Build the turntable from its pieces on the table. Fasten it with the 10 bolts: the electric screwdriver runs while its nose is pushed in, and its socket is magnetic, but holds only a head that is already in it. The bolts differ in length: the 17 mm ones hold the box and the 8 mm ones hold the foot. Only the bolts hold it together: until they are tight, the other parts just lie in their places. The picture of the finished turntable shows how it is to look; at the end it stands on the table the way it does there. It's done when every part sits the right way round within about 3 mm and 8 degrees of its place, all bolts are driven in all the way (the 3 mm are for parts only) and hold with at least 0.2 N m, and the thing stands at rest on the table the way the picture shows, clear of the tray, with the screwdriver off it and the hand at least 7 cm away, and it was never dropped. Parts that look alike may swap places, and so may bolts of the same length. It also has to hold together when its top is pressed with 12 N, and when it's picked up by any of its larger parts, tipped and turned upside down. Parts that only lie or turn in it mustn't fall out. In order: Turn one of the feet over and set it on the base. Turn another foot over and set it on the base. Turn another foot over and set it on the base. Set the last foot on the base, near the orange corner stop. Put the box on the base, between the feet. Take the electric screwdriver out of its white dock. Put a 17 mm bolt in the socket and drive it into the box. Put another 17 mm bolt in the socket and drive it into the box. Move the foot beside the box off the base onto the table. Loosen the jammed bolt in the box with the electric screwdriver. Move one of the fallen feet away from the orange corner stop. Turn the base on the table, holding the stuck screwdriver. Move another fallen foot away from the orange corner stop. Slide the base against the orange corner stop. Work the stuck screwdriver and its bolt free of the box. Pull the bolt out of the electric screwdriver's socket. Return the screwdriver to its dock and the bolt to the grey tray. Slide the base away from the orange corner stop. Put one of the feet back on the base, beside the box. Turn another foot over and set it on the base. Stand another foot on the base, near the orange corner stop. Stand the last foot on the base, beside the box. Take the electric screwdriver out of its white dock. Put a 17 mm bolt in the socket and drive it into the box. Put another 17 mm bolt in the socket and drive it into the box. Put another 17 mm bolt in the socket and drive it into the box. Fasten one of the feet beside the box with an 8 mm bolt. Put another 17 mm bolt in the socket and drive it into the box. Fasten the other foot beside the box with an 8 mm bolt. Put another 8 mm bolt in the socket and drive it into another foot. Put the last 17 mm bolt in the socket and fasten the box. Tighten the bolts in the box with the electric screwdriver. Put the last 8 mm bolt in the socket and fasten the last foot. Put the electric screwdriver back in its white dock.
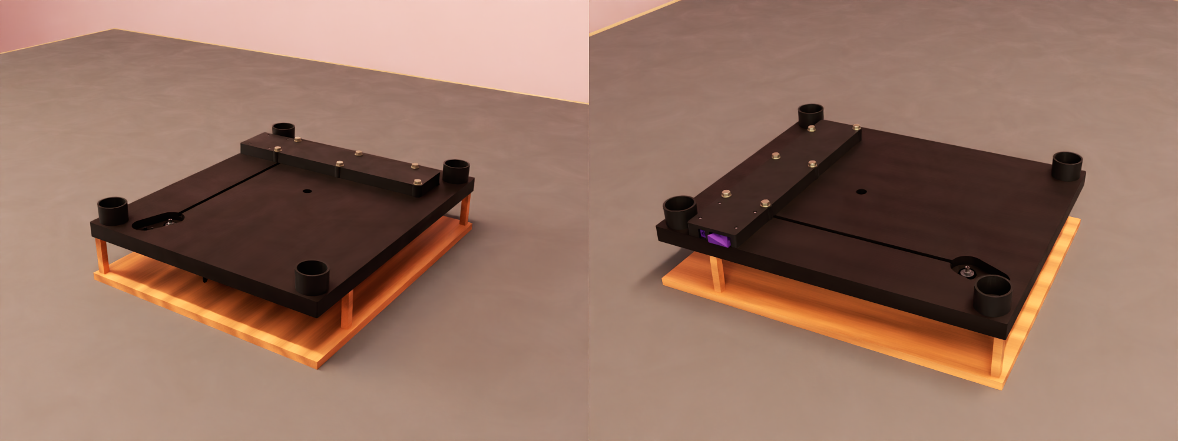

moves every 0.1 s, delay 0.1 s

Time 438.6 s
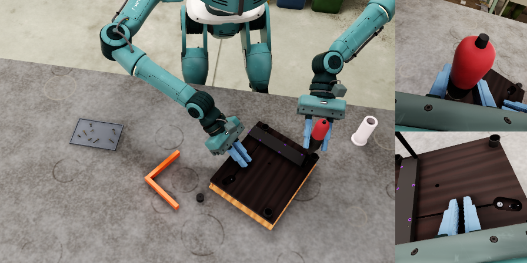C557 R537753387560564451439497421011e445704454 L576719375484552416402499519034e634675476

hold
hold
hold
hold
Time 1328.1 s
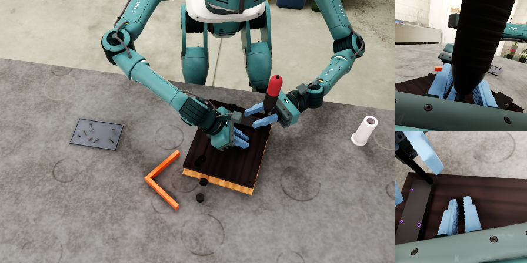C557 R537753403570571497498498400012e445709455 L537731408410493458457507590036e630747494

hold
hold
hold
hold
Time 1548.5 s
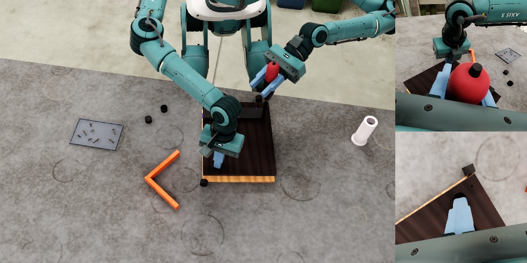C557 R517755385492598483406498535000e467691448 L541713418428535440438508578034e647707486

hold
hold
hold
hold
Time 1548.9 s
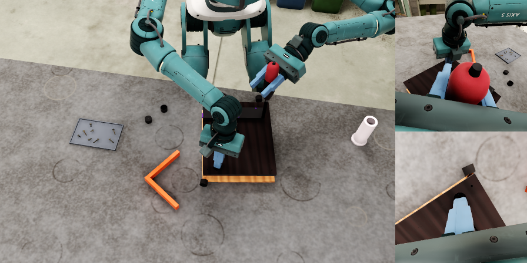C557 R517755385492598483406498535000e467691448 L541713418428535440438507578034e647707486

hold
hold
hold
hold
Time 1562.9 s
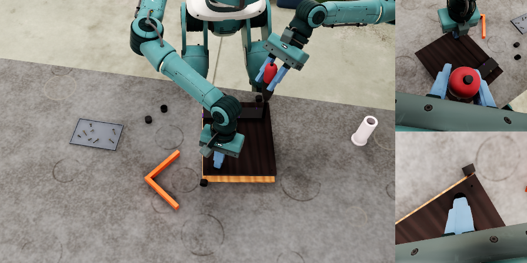C557 R517755385492598483406498535000e467691448 L546713422449571452437507577034e642691478

hold
hold
hold
hold
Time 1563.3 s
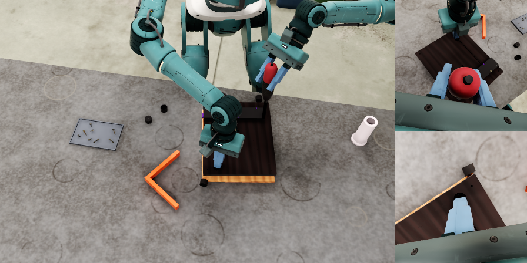C557 R517755385492598483406498535000e467691448 L546713422449571451437507577034e642691478

hold
hold
L501502499
hold
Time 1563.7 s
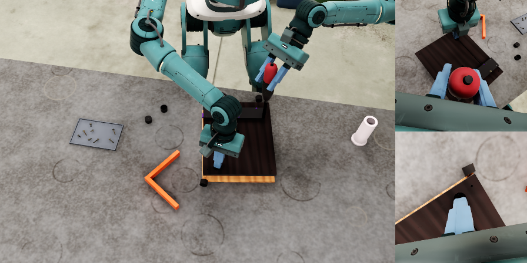C557 R517755385492598483406498535000e467691448 L546713422449571451437507577034e642691478

L501501500
hold
hold
hold
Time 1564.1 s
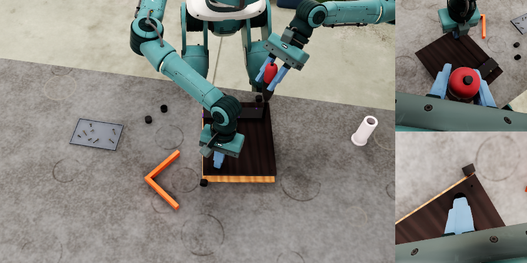C557 R517755385492598483406498535000e467691448 L546713422449571451437508577034e642691478

hold
hold
hold
hold
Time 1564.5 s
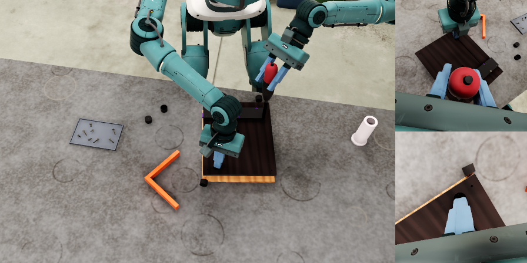C557 R517755385492598483406498535000e467691448 L546713422449571452437507577034e642691478

hold
hold
hold
L500503499
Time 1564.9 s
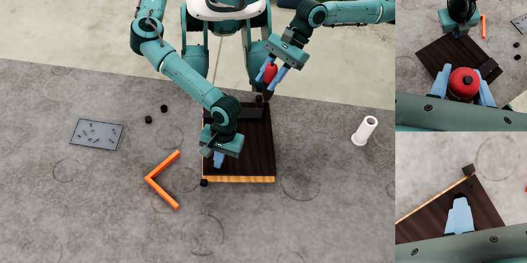C557 R517755385492598483406498535000e467691448 L546713422449571452437507577034e642691478

L500502500
hold
hold
hold
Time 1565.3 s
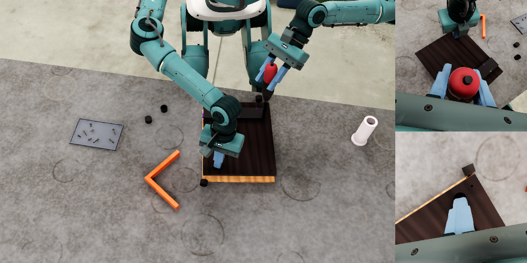C557 R517755385492598483406498535000e467691448 L546713422450571451436508577034e642691478

hold
hold
hold
hold
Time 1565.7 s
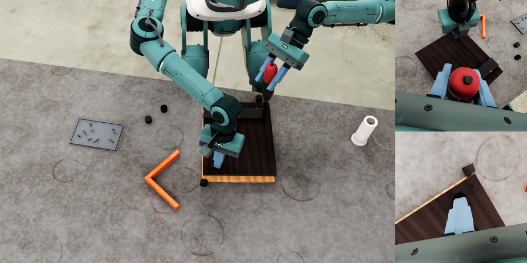C557 R517755385492598483406498535000e467691448 L546713422449571451437508577033e642691478

hold
hold
hold
L500503499
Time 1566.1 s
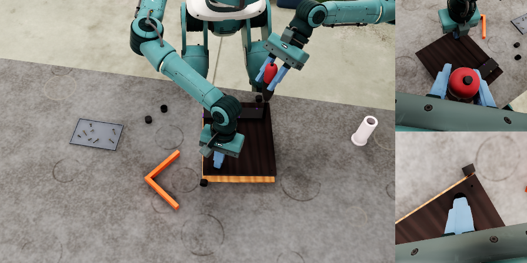C557 R517755385492598483406498535000e467691448 L546713422450571451437508577034e642691478

L501502499
L500502500
hold
hold
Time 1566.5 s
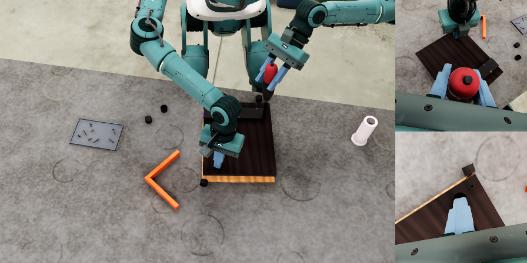C557 R517755385492598483406498535000e467691448 L546713422450571451436508577034e642691478

L501502500
hold
hold
hold
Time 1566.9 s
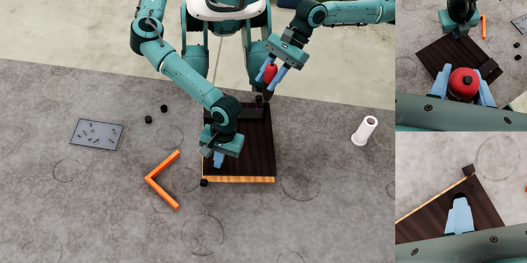C557 R517755385492598483406498535000e467691448 L546713422450571451436508577034e642691478

hold
hold
hold
L500503500
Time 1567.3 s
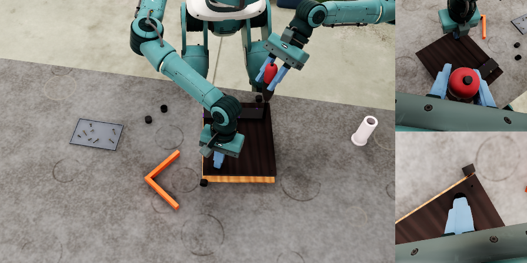C557 R517755385492598483406498535000e467691448 L546713422449571451437508577034e642691478

hold
hold
L500501500
hold
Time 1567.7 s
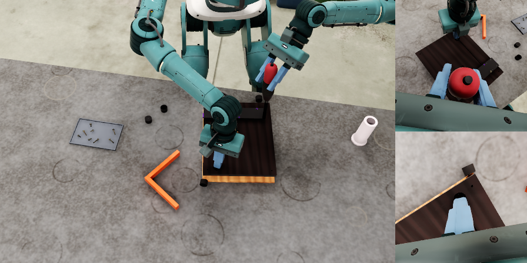C557 R517755385492598483406498535000e467691448 L546713422450571450436509577034e642691478

L501502500
hold
hold
L500503500
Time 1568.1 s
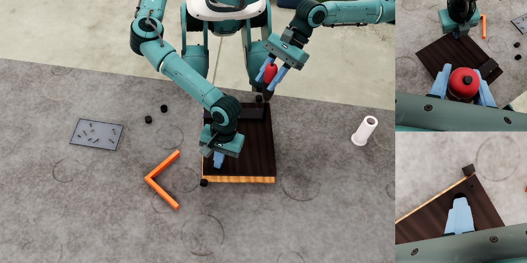C557 R517755385492598483406498535000e467691448 L546713422450571451437508577034e642691478

hold
L500501500
hold
hold
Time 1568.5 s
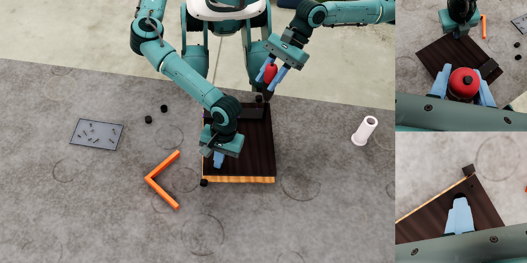C557 R517755385492598483406498535000e467691448 L546713422450571451437508577034e642691478

L500502500
hold
hold
hold
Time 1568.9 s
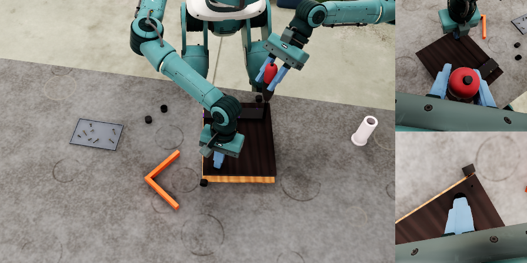C557 R517755385492598483406498535000e467691448 L546713422450571451437508577034e642691478

hold
hold
R500506501 L501502500
R502506501 L504502499502499500500
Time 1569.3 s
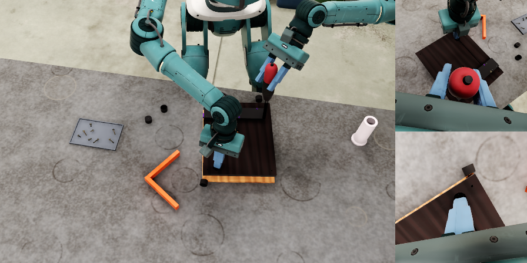C557 R517755385492598483406498535000e468691448 L546713422450571451437508577034e642691478

R505506500 L507502497502497500500
R508506500 L509503497501496499500
R510506499 L511502496501497498500e503495503
R512506499 L512502495500497498500
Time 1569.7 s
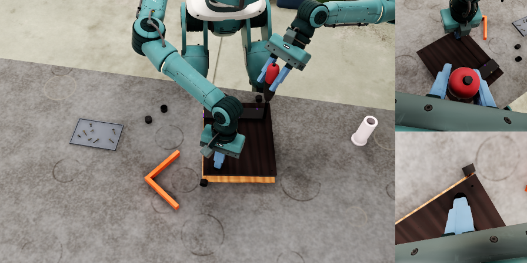C557 R518755385491598484407497536000e470691447 L548713421450571450434506575034e643691479

R512506499501500500500 L513502494500496498500
R509506501501502500500 L511501494500496498500
R508506501501502499500 L512501493500497498500
R506506502501502499500 L512501493499497498500
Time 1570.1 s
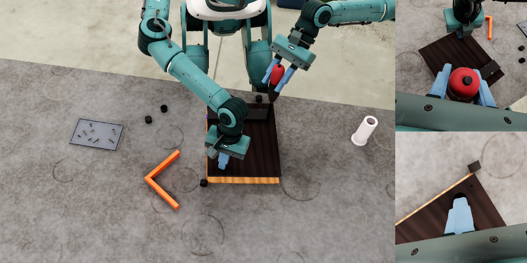C557 R521755384490598484408497538000e474691447 L551713420452571448431506572034e645690481

R506503502501503499500 L512502493500497499500
R506504502501503499500 L511502493
R505504501501503499500 L511501493499498499500
R505504501500503499500 L512501492499497499500
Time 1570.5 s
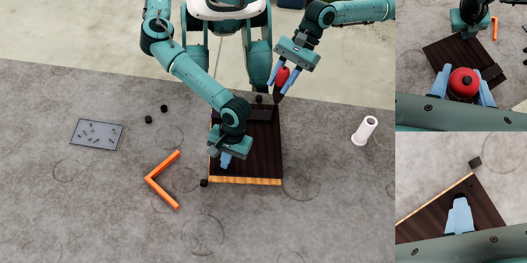C557 R522755385490598485409497542000e475691447 L555713418454571447429506570034e646691482

R504504502500504500500 L510501492499497500500
R501504503501505500500 L510501491499496499500
R499503503501506500500 L510501489499496500500
R496503503500507500500 L509501488499496500500
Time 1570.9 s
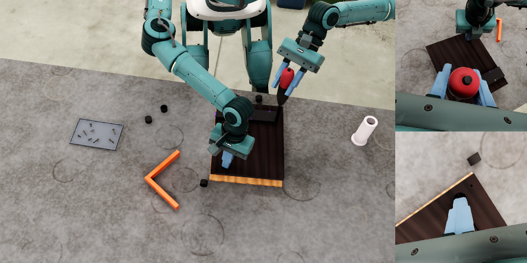C557 R523755386489598486412497548000e475691447 L558713417456571445426505567034e647691483

R494503503500507500500 L508501488498497500500
R493503503501507500500 L507501489498497500500
R492506503501507500500 L507500489498496500500
R493506502
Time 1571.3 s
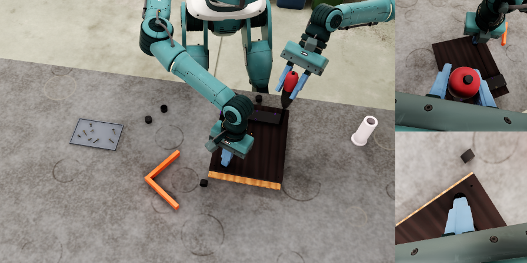C557 R522755387489598486417498556000e473691447 L560713413457570443423504563034e647691483

hold
hold
hold
hold
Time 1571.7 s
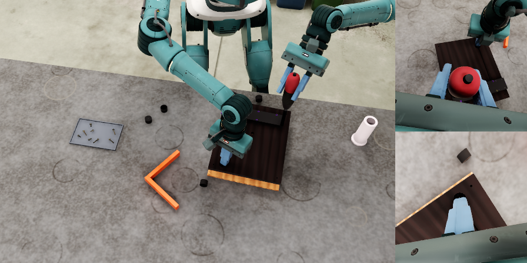C557 R522755387489598486418499558000e473691447 L560713413458570442422505563034e647691483

hold
hold
hold
L503502496
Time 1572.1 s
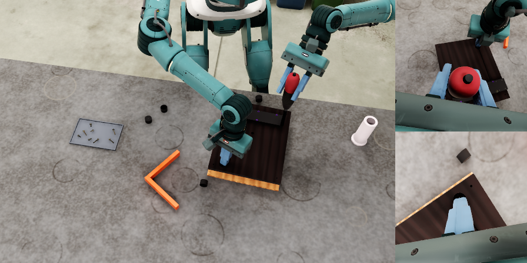C557 R522755387489598486418499558000e472691447 L560713413458569442422505562034e647691483

L503501496
L503501497
hold
hold
